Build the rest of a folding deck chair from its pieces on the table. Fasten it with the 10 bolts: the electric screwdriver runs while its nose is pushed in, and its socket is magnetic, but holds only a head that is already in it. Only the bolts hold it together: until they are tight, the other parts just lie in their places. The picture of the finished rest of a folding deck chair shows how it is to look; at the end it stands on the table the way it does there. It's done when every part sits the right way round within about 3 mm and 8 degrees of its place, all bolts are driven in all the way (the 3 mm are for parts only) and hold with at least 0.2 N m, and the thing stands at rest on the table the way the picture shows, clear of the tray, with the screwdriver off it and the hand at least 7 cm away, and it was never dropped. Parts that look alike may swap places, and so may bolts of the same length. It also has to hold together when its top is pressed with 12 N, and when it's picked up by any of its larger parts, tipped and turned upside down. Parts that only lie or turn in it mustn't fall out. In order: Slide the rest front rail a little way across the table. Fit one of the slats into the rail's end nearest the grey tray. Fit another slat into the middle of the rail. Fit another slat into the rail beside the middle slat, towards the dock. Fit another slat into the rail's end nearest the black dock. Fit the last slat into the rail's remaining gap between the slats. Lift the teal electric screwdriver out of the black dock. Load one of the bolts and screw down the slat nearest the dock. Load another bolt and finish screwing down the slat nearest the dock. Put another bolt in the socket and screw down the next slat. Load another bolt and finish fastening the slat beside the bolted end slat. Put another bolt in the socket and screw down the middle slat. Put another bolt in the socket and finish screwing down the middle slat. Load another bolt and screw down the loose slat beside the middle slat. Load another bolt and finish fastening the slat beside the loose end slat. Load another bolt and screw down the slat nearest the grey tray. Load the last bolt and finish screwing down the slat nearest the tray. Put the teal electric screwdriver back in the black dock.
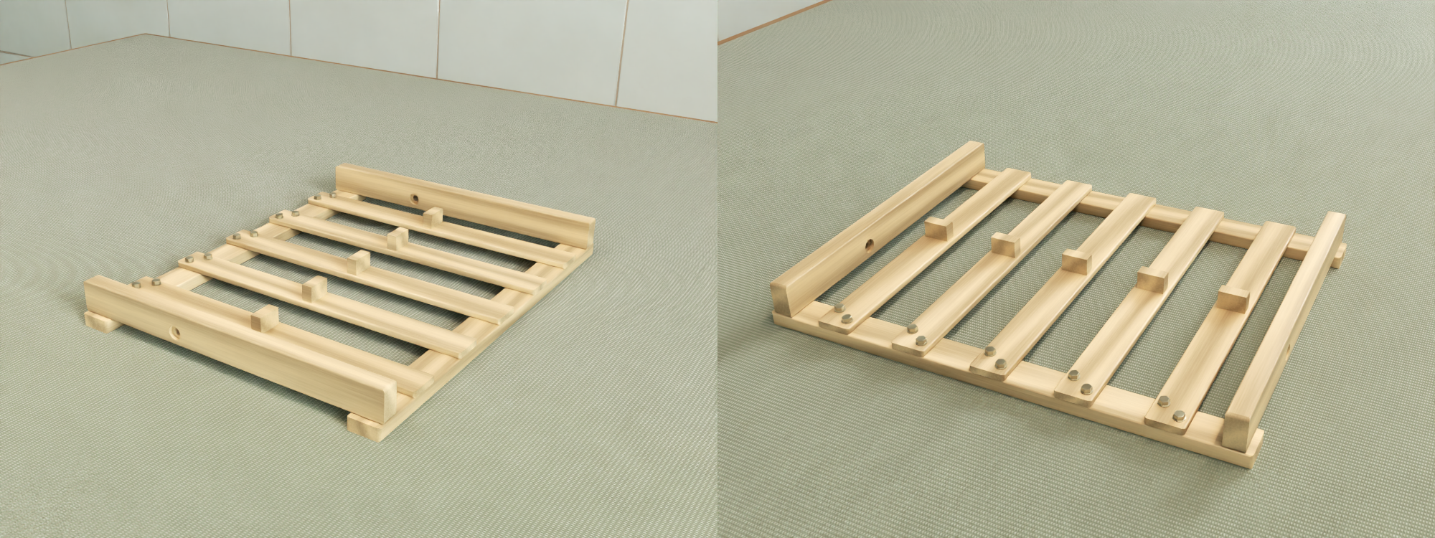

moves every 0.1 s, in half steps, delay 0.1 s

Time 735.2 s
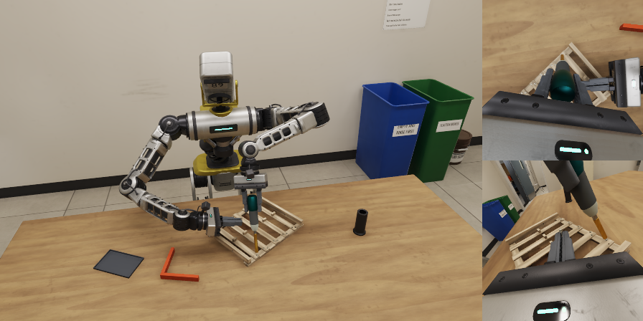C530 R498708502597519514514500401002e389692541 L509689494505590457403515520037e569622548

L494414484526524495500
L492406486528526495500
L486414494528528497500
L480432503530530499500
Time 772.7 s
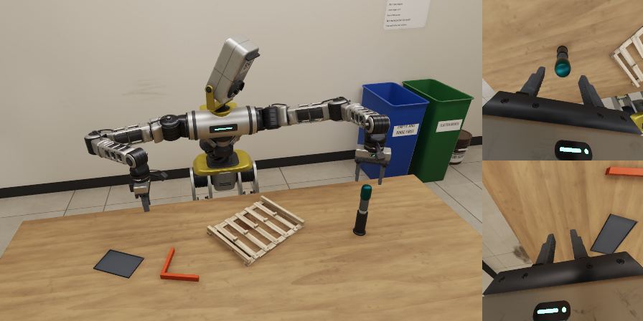C530 R408700518500600500515500401030e354652566 L611671509499600497406500534066e601631580

hold
hold
hold
L500500500 E497502
E479512
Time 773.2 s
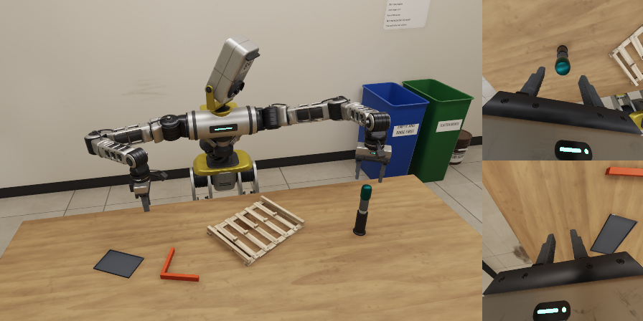C530 R408700518500600500515500401030e354652566 L611670508499600497406500534066e600630580

E448528
E416546
E394559
E391561
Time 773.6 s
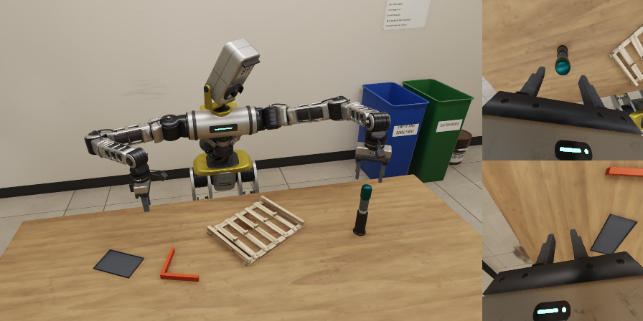C530 R408700518500600500515500401030e354652566 L611670508499600497406500534066e601630580

E408551
E440533
hold
hold
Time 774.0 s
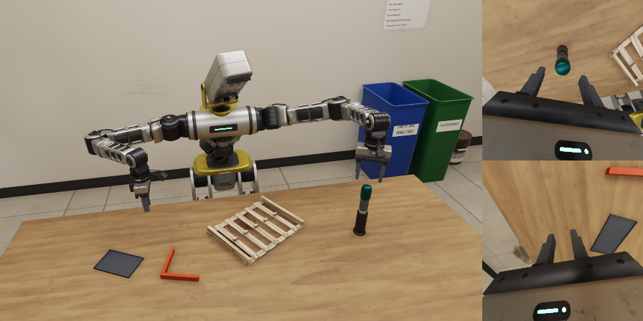C530 R408700518500600500515500401030e354652566 L611670508499600497406500534066e600630580

hold
hold
hold
hold
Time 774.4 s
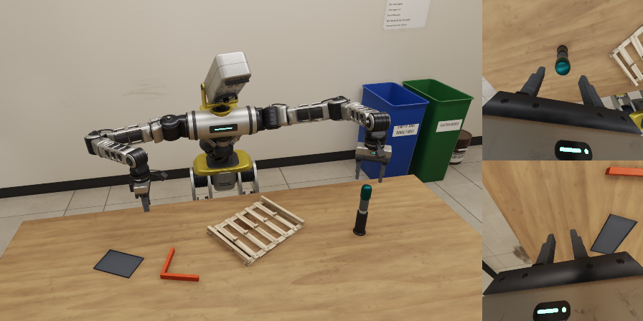C530 R408700518500600500515500401030e354652566 L611670508499600497406500534066e600630580

hold
hold
hold
hold
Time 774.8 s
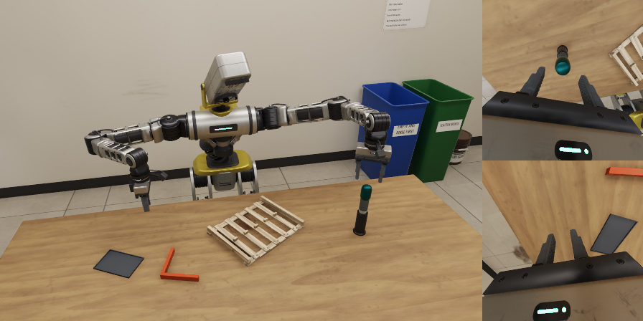C530 R408700518500600500515500401030e354652566 L611670508499600497406500534066e601630580

done
